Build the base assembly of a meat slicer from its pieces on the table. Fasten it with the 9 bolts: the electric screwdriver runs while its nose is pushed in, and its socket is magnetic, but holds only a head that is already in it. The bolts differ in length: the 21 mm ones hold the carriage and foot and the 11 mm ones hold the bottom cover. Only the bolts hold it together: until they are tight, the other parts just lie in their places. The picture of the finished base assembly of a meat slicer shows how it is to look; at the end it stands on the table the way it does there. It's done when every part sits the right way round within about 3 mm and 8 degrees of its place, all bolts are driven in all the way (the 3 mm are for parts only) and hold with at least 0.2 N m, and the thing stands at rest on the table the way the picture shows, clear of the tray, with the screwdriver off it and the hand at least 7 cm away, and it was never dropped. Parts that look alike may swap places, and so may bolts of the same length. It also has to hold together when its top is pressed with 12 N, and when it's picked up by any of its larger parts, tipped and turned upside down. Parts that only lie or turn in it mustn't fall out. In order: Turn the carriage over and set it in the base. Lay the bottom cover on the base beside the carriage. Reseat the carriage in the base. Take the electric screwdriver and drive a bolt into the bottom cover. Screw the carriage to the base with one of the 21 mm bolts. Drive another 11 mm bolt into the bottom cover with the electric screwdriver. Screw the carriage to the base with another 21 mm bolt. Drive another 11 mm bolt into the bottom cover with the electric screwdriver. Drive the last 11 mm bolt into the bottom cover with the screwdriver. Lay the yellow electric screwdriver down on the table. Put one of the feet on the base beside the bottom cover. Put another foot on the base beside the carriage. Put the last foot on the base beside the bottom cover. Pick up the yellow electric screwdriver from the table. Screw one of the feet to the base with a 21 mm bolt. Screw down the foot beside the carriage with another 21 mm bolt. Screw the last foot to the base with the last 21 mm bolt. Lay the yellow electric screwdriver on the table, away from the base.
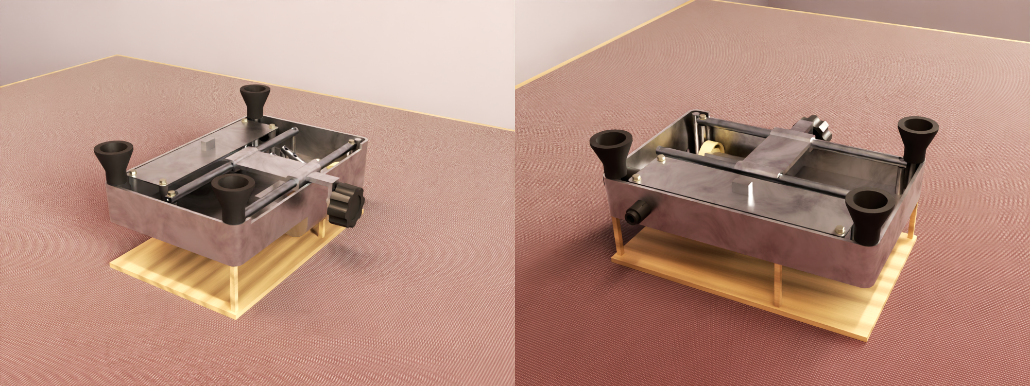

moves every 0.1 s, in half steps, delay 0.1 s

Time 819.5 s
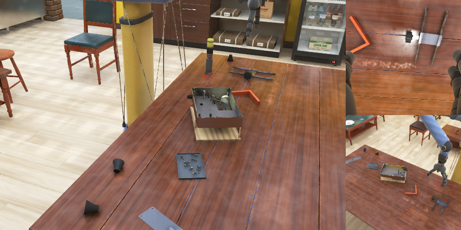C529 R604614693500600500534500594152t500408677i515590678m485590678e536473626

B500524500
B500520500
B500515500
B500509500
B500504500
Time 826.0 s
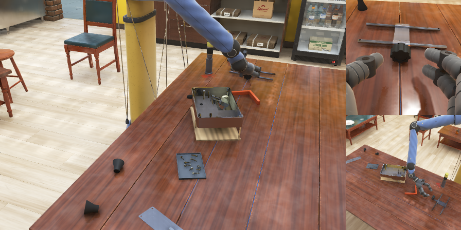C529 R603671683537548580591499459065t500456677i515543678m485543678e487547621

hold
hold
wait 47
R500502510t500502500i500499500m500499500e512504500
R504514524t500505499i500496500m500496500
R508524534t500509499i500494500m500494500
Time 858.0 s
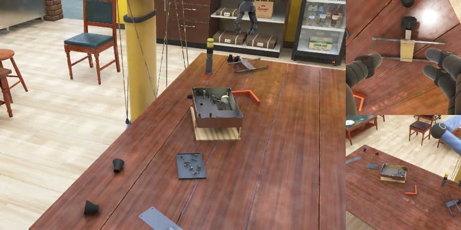C529 R610635755495600492589508545070t500453677i515546678m485545678e586502673

R526554454528502512500m500502500e435552427
R522576462524500506500
R518584468520500502500
R512584478514502500500e470562472
R504582486510502498500
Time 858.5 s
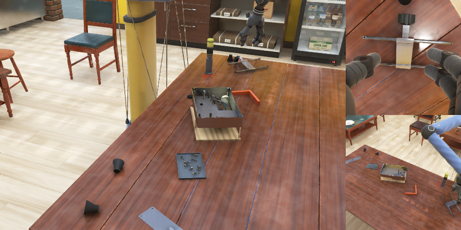C529 R616651745487598515588505546073t500451677i515547678m485547678e571515656

R502568494508500498500
R502554494508500498500e486540494
R498544496506500498500
R498530496
R496516498
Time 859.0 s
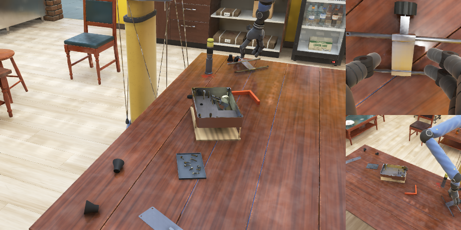C529 R616668743487597521588502547073t500451677i515547678m485547678e568526654

R500500500
hold
hold
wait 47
R498500504502500500500t500502500i500497500m500497500
R498516506t500504500
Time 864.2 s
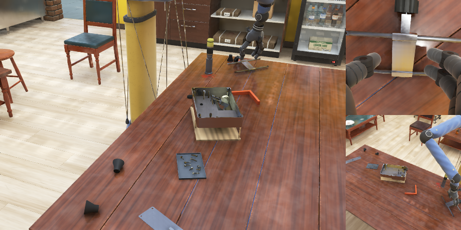C529 R616669743488597521589501546073t500451677i515547678m485547678e567528654

R498534510502500500500t500508499i500494499m500494500
R496540512t500512498i500491498m500491499
R492536512t500499500i500501500m500501500
R492532510i500503501m500503501e504520510
R494528508500500500500i500505501m500505501
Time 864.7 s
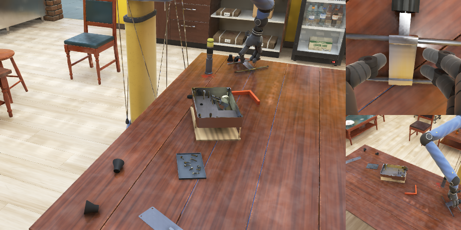C529 R616677745487597523589501546057t500461676i515540677m485540677e568534655

R498514506m500502500
hold
Rt500499500
R500498502
hold
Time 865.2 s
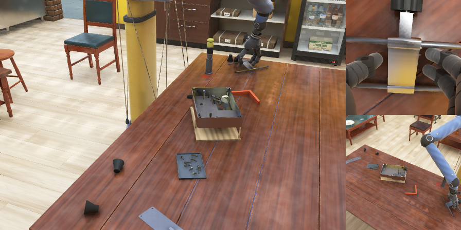C529 R615681745487596523589501546068t500454676i515545678m485545678e568536657

hold
R498498502
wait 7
Rt500505500i500495500m500495500
hold
Rt500505500i500495500m500495500
Rt500505500i500495500m500495500
Rt500505500i500495500m500495500
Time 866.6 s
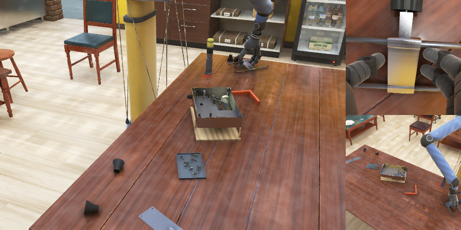C529 R615681745487596523589501546059t500459677i515541678m485540678e568536657

Rt500505500i500495500m500495500
Rt500505500i500494500m500495500
Rt500505500i500494500m500495500
Rt500501500i500494500m500495500
Rt500499500i500494500m500495500
